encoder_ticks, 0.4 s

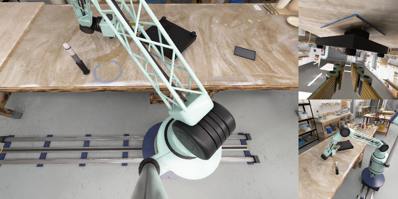R joints -14 60 87 -54 107 -26, 739 -94 162, -42 -90 -6, 91 -42 0, 20. Torso joints 6. Base. Head -26 65. Camera 35 183 652, 38 -19 -91, -44 -90 0
1889,2735,3038,1432,3263,1753,20,6,0,0,2048,1752,2788

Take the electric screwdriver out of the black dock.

1874,2616,3029,1530,3228,1783,64,6,0,0,2048,1753,2788
